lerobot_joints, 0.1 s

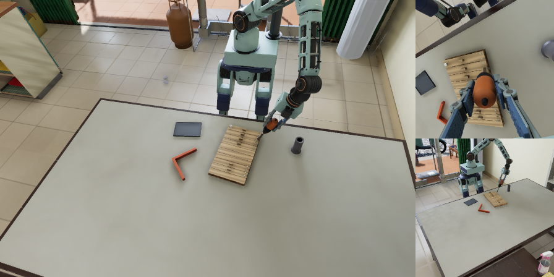R joints -52 46 -27 97 3 54 36, 456 180 159, -5 -35 -93, 13 93 -36, 37. Torso joints 408. Base. Camera 1201 130 1025, -57 -20 -80, -23 97 -8
{"j1.pos": -51.8, "j2.pos": 45.7, "j3.pos": -26.7, "j4.pos": 97.1, "j5.pos": 3.0, "j6.pos": 54.0, "j7.pos": 36.2, "grip.pos": 27, "t1.pos": 408.5, "forward.pos": 0.0, "left.pos": 0.0, "turn_left.pos": 0.0}

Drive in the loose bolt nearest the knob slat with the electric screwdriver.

{"j1.pos": -47.9, "j2.pos": 41.3, "j3.pos": -25.4, "j4.pos": 101.3, "j5.pos": 4.7, "j6.pos": 49.9, "j7.pos": 31.5, "grip.pos": 20, "t1.pos": 408.6, "forward.pos": 0.0, "left.pos": 0.0, "turn_left.pos": 0.0}
